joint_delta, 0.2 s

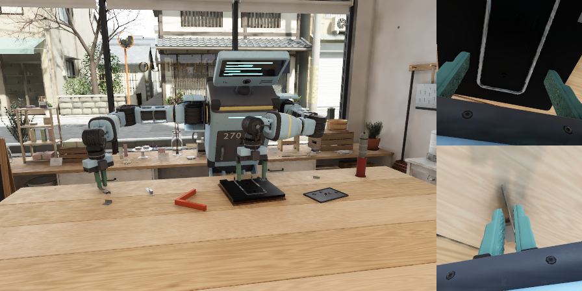R joints 116 97 -94 86 -86 83 -54, 344 -665 789, -6 5 -100, -67 74 7, 13. L joints 117 4 -84 84 84 -94 86, 495 -50 835, 0 -1 -100, -11 99 -1, 95. Torso joints 320. Base. Camera 1575 -345 1201, -97 14 -21, 15 99 -1

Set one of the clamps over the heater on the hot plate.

R491500491503499476502500 B500500500
